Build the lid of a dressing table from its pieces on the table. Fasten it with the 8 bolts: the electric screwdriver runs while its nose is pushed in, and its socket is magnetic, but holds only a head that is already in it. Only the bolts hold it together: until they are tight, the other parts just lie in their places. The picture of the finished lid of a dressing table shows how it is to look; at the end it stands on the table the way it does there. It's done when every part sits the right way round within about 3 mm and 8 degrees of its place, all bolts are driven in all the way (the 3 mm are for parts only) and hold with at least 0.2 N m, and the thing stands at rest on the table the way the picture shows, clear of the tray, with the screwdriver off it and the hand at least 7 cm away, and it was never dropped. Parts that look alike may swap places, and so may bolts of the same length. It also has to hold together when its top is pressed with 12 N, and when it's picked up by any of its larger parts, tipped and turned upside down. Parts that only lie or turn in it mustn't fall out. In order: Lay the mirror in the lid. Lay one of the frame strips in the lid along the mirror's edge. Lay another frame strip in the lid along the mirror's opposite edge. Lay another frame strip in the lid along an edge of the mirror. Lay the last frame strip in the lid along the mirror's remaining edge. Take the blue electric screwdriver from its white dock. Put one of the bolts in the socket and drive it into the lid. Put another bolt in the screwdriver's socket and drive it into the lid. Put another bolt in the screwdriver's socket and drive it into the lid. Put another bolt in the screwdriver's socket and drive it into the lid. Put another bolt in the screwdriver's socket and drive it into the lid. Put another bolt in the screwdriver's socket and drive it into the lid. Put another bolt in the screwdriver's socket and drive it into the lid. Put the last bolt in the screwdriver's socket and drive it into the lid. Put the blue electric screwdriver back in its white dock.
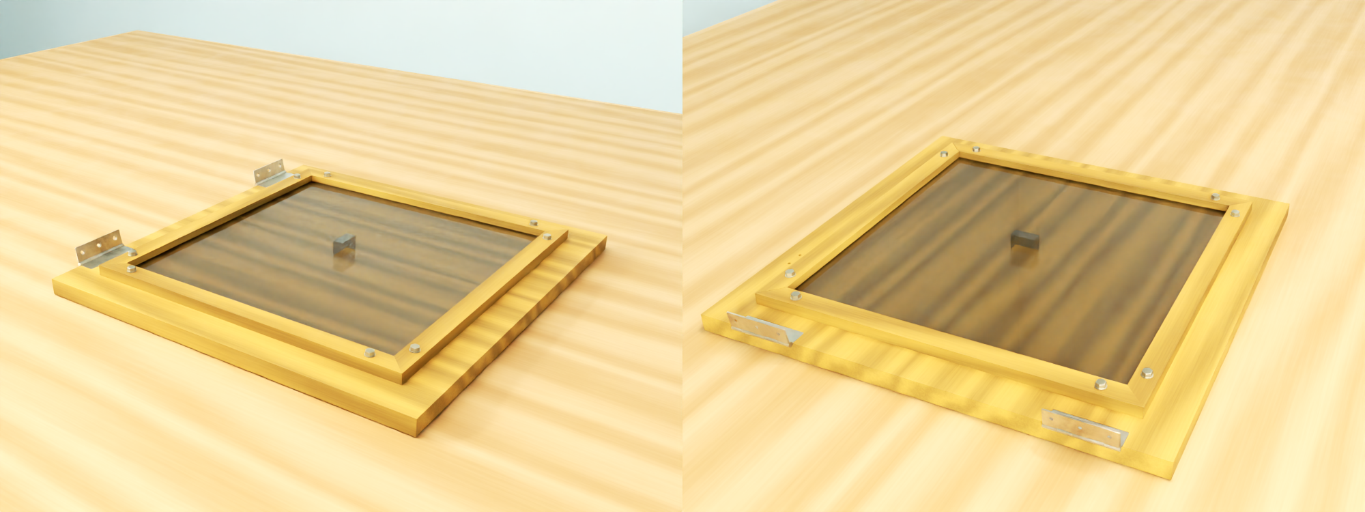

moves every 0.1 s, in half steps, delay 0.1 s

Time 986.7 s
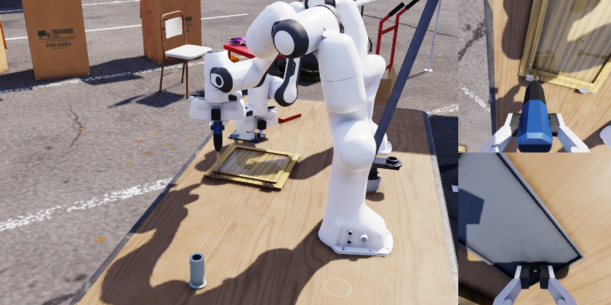C525 R533723766500600500589500546012e594579777 L492676677501600501600499490032e556569594

R498502501
R500502500
hold
hold
hold
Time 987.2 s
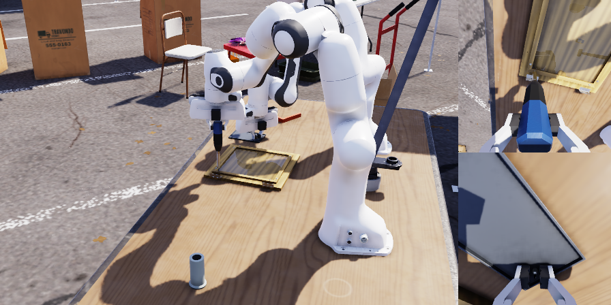C525 R533723766500600500589500546012e594579777 L492676677501600501600499490032e556569594

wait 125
R500502500 L502502499
L503496497
R501504502500500500495 L503492497
hold
L498498501
L500504500
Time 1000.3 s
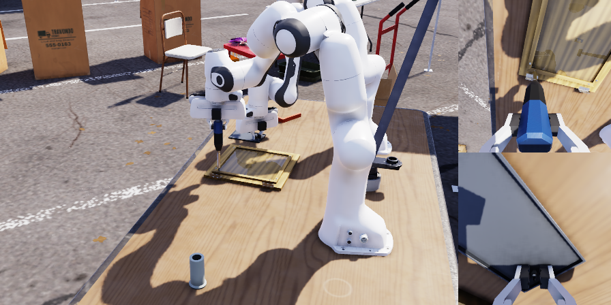C525 R534724766500600500589500546006e594579777 L493675677501600501600500490032e557568594

R499496498 L500506500
R498488501 L500504500
R494484502500500500497 L498502501
R483490507
R476500506
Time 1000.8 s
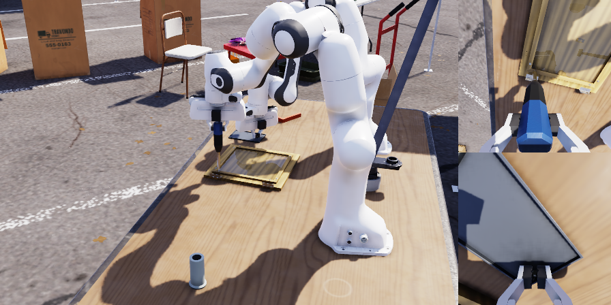C525 R533721766500600500589500546006e595578777 L492677677501600501600499490032e556569594

R483508507 L500498500501500502500
R493512503
R498510501
hold
hold
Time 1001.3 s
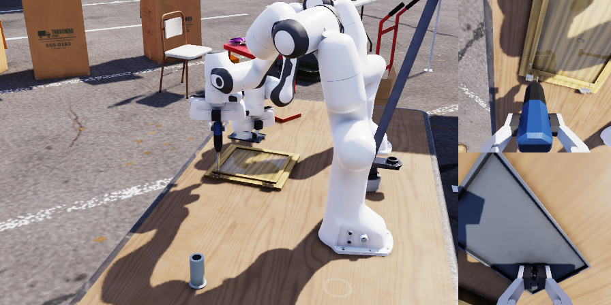C525 R530723767500600500589500546006e593580778 L492677677500600501600500490032e556569594

hold
hold
hold
hold
hold
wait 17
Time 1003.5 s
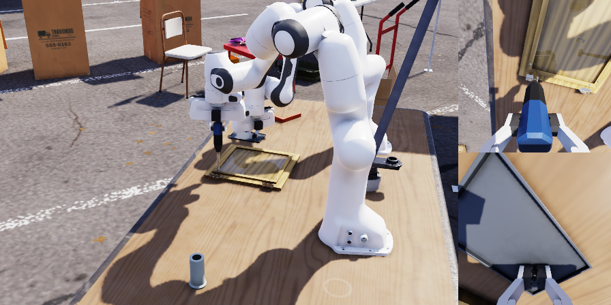C525 R530723767500600500589500546006e593580778 L492677677500600501600500490032e556569594

hold
hold
hold
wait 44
R500500500500500500507 L500500500
L500504500
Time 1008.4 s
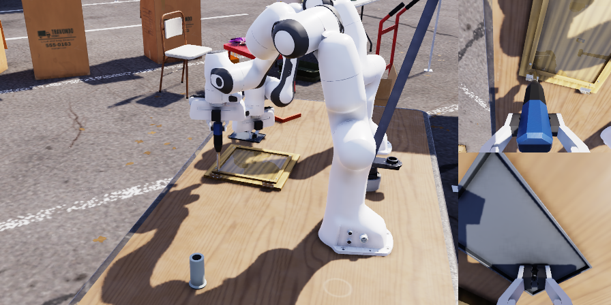C525 R530723767500600500589500546006e593580778 L492677677500600501600500490032e556569594

L500508500
L500510500
R500496500 L500510500
R499486498 L500510500
R502472495500500500496 L500512500
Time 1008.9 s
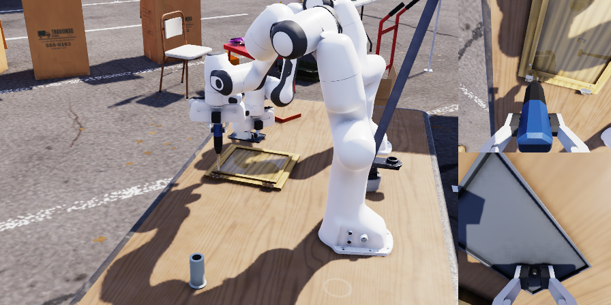C525 R530722767500600500589500546013e594580778 L492679677501600501600499490032e555569594

R507460486
R510458483 L500508500
R511468484 L500508500
R507482491
L500508500
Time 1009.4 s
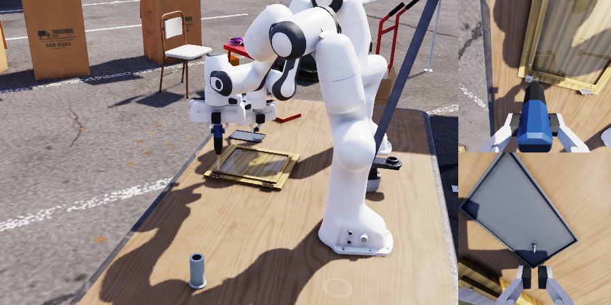C525 R532714764499600500589501546008e601573774 L492679677501600501600499490032e555570594

L502510499
hold
hold
L501508497
hold
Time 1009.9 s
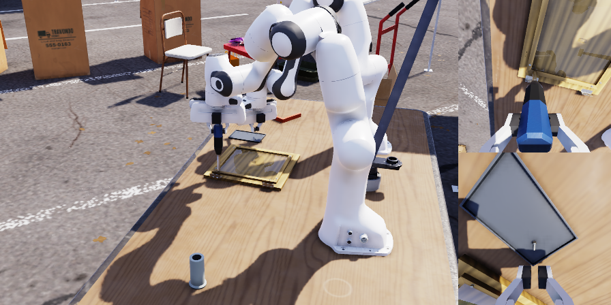C525 R532714764500600500589500546008e601573774 L493679677500600501600500490032e555570594

L499510498
hold
hold
hold
hold
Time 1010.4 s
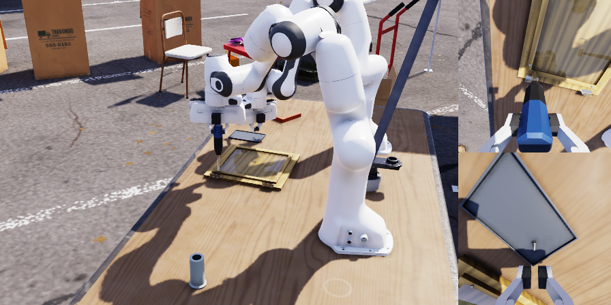C525 R532714764500600500589500546008e601573774 L492680677501600501600499490032e554570594

hold
hold
L500508500
hold
L499510498
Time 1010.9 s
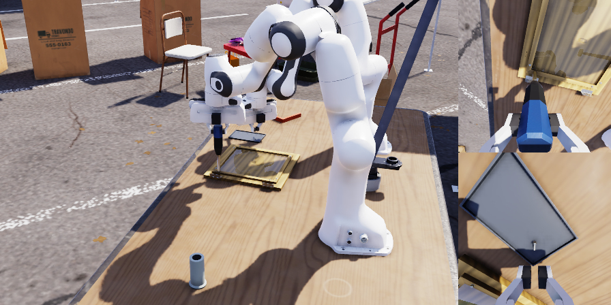C525 R532714764500600500589500546008e601573774 L492680677501600501600499490032e554570594

L499510498
hold
hold
hold
hold
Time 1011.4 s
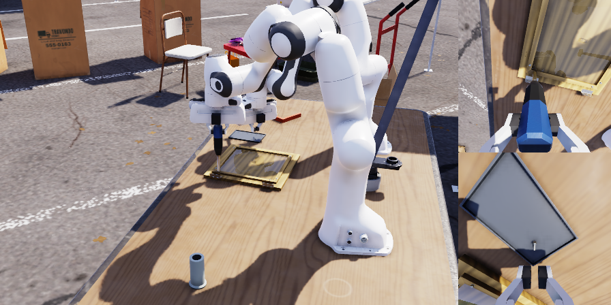C525 R532714764500600500589500546008e601573774 L492680677501600501600499490032e554570594

hold
hold
L500508500
hold
L502508499
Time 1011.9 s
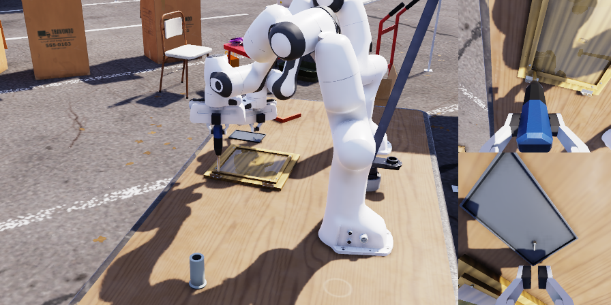C525 R532714764500600500589500546008e601573774 L492680677501600501600499490032e554570594

hold
L502510499
hold
hold
hold
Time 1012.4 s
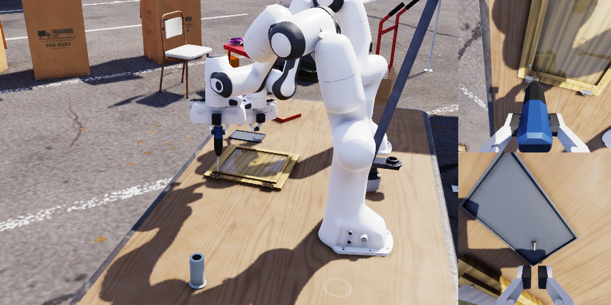C525 R532714764500600500589500546008e601573774 L493680677500600501600500490032e554570595

hold
hold
hold
hold
hold
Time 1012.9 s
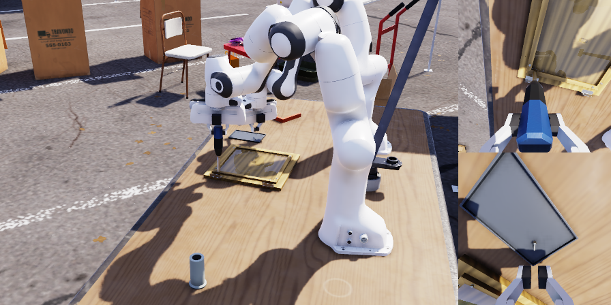C525 R532714764500600500589500546008e601573774 L493680677500600501600500491032e554570595

hold
hold
hold
hold
hold
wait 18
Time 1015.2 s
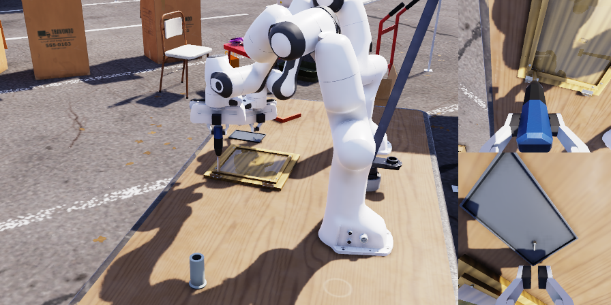C525 R532714764500600500589500546008e601573774 L493680677500600501600500490032e554570595

hold
hold
hold
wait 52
R500504500500502500500 L499502498
R501514502500504500500 L499492498
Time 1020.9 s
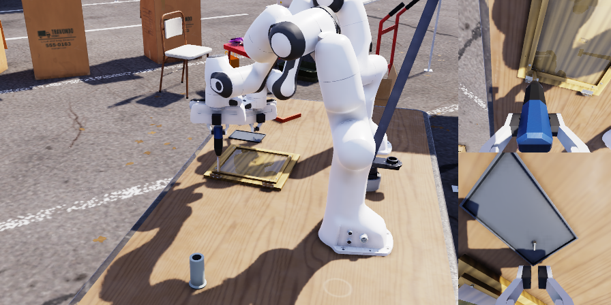C525 R532714764500600500589500546008e601573774 L493680677500600501600500490032e554570594

R500522500500504500500 L503476501
R500528500500506500500 L506454504
R499526498500506500500 L512430517
R501524502 L521424534
R500518500501502502500 L534422553
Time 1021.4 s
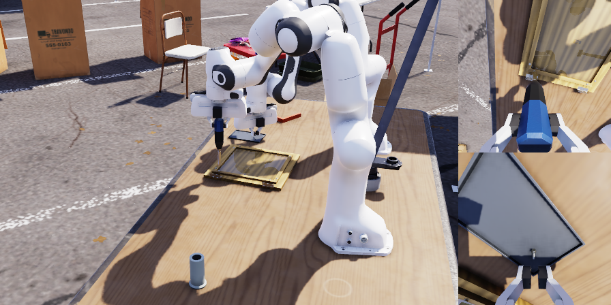C525 R532720764500600500591500542008e595577776 L494670679500600502600500490032e561567594

R500512500 L542420560
R500508500 L543420564
R500506500 L544422562
R502506499 L544422562
R499504498 L542422562
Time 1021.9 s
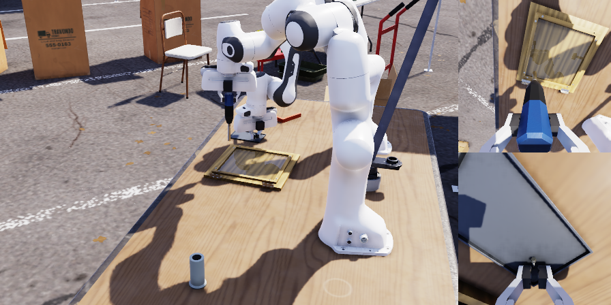C525 R532722764499600500591501541008e593579776 L505650695500600501600500490032e567565597

R498504501 L537426560
R497504499 L537434560
L531450561
L524474560
R500500500 L514496553
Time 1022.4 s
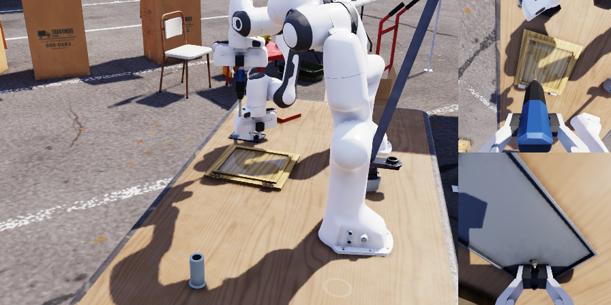C525 R531723764499600500591501541008e593580776 L515633711500600501600500490032e563568602

L507504541
L502504525
L501500513
hold
L500498500
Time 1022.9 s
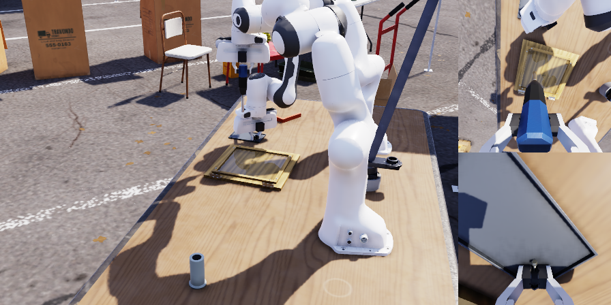C525 R531723764499600500591501541008e593580776 L516634718500600501600500490032e559571606

hold
hold
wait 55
R500500500500500500492
hold
hold
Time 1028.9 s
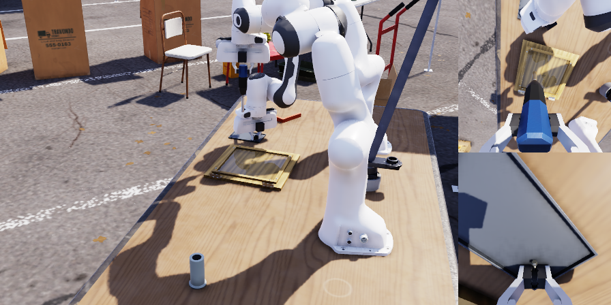C525 R531723764499600500591501541002e593580776 L516634718500600502599500490032e559571606

hold
hold
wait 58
R500492500
R502480499
R501468502500508500500
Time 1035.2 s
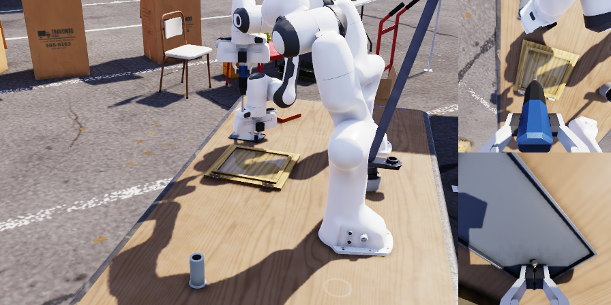C525 R531722764499600500591501541002e594578776 L516634718500600502599500490032e559571606

R500460504500518500500
R499464507499536498500
R501476506499554498500
R502486506500566500500
R502486506500570500500
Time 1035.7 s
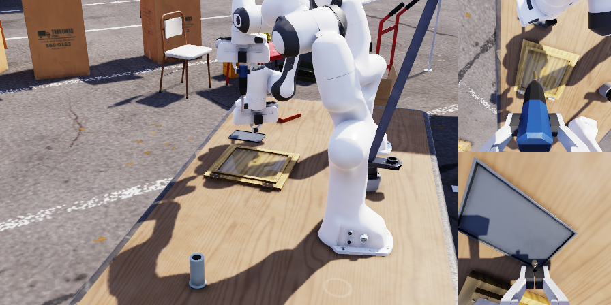C525 R532715765500600499599500511002e600573772 L516634718500600501599500490032e559571606

R502486506502570499500
R501486506502570499500
R501486506500570500500
R500486509500572500500
R501488508500572500500
